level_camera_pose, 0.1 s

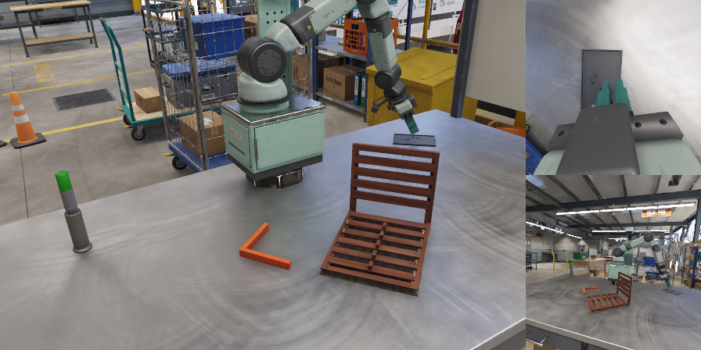R 504 592 1511, 47 88 2, -5 5 -100, 11. Camera 656, -3 44 90, 100 6 0
R626648628547588502495505400011

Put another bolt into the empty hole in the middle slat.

R626650635545589497491501400011
